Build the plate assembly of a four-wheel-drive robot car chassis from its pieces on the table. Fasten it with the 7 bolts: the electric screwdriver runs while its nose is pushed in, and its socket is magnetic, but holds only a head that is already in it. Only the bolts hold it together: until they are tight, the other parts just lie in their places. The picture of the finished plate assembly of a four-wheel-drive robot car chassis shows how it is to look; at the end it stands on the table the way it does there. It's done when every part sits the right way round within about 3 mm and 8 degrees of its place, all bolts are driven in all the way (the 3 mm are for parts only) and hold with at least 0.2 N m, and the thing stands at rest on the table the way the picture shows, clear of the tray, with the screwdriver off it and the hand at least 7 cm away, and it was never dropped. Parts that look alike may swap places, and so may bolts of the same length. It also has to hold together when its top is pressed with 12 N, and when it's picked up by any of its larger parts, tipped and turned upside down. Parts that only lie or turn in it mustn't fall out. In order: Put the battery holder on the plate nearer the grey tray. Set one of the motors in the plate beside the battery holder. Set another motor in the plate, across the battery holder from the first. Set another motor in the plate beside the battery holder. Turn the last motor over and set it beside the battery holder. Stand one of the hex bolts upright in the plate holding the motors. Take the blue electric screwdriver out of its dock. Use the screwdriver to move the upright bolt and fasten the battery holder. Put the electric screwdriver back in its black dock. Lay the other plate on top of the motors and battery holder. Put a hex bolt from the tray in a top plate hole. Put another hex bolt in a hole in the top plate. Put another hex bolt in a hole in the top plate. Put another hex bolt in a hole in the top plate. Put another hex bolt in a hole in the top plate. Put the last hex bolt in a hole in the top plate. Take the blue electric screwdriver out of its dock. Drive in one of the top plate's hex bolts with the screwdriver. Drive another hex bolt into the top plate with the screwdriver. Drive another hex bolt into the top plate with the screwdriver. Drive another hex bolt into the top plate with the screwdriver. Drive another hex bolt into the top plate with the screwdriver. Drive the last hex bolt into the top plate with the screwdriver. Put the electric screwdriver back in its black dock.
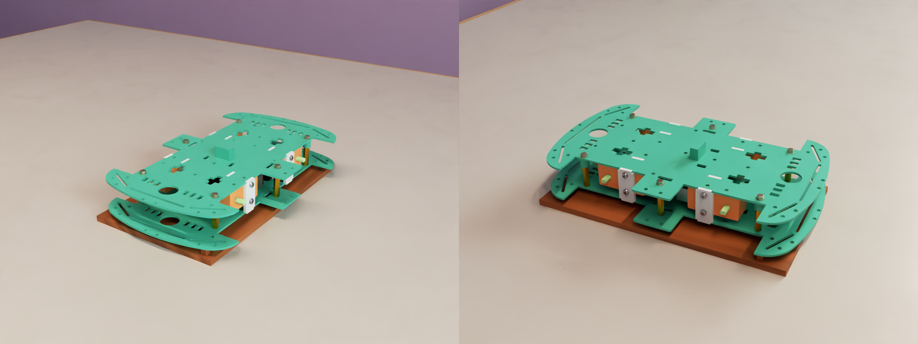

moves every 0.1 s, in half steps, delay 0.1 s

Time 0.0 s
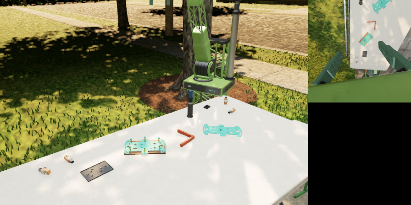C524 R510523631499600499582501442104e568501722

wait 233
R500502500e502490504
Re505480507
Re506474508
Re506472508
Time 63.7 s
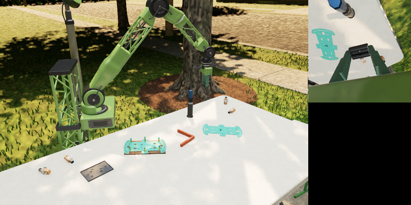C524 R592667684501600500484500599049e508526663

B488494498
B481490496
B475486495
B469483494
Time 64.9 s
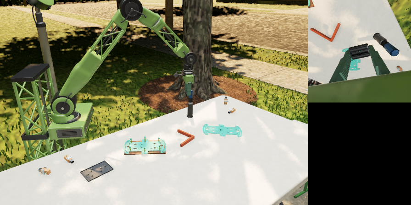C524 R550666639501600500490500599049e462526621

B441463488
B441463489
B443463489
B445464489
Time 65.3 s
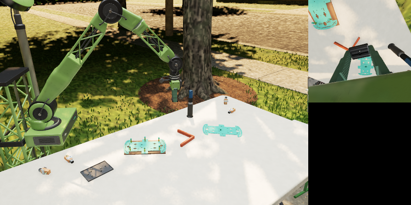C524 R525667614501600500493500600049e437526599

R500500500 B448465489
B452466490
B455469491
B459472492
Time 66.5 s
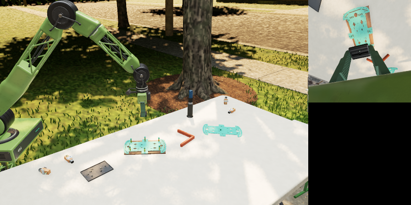C524 R484666572501600500499500600049e398526565

hold
hold
hold
hold
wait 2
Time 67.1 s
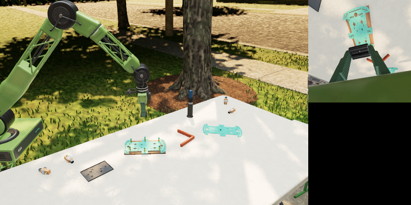C524 R484667572501600500499500600049e398526565

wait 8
R500504500
R500512500
R500526500
R502548501
R502568501
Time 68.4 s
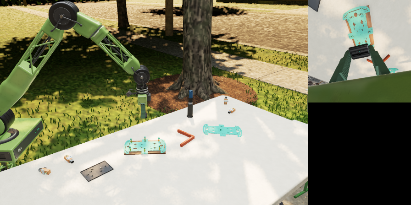C524 R484671572501600500499500600049e401529565

R502584501
R500592500
R502596501
R502590504
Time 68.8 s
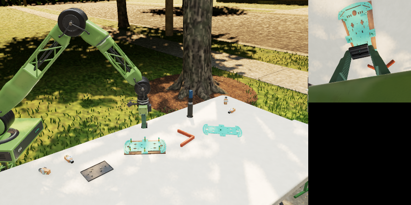C524 R485690572501600500499500600049e412539566

R500580503
R500566500
R501546498
R500528500
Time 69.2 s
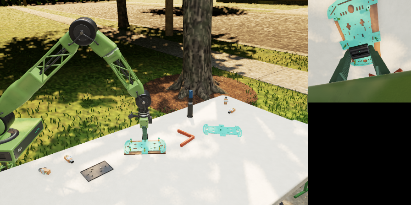C524 R485707573501600500499500600049e420548567

hold
hold
hold
hold
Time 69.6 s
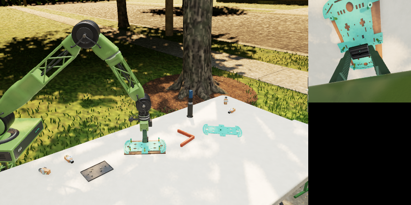C524 R485709573501600500499500600049e421549567

R500500500
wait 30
R500506500
R499514502
R500526503
R500534503
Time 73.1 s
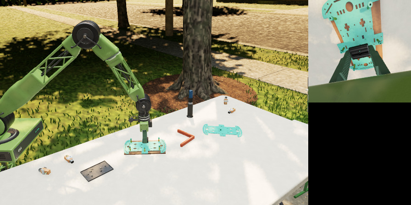C524 R485711573501600500499500600049e422551567

R499536502
R499528502
R500518500
R500512500
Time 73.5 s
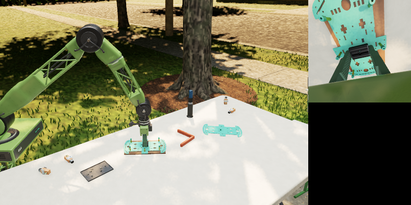C524 R485718574501600500499500600049e425555568

R498506499
R498504499
hold
R501502498
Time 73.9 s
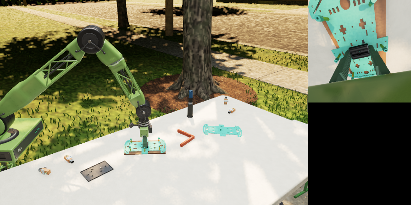C524 R485719573501600500499500600049e426556568

hold
R502500501
hold
hold
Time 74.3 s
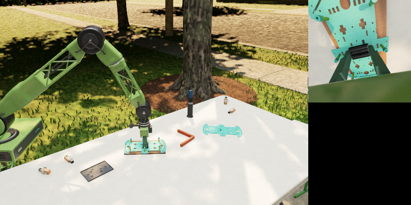C524 R485719573501600500499500600049e426556568

R500500503
R499502502
R497502500
hold
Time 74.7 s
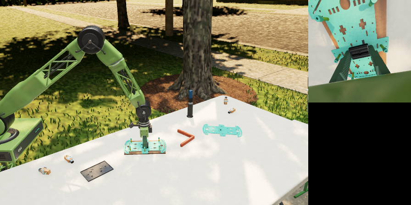C524 R485720574501600500499500600049e426556568

hold
R500502500
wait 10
R500502500502500501514
R500502500502500501507
hold
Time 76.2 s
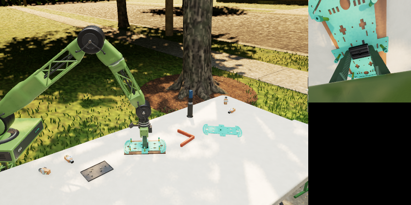C524 R485720574501600501499499600059e426556568

hold
hold
hold
hold
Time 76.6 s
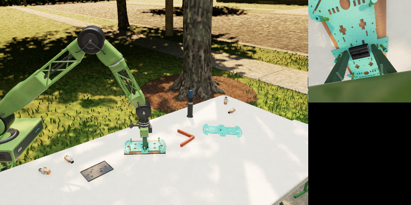C524 R485720574501600500499500600057e426556568

hold
hold
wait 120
R500494500
R500486500499500502504
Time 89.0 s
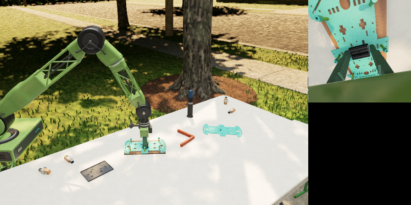C524 R485719574501600501499499600056e426556568

R501474498
R504466498502504501500
R508460497506510505500
R514460496509516511504
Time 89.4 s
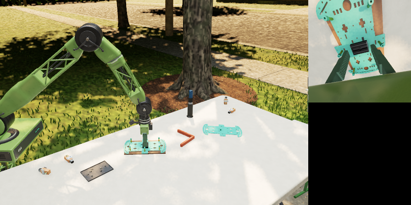C524 R485712573499600502503498600060e423552566

R525468496515522516500
R531476495520528520505
R538484493521534524500
R539486495523538525503
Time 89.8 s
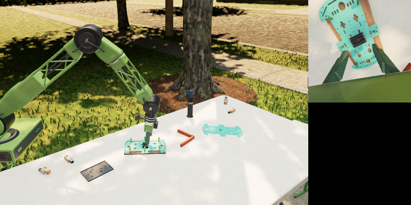C524 R492706572486598517525487596068e426556559

R541492493524538524500
R542492492526536525500
R543494493524538527500
R543498493523538525500
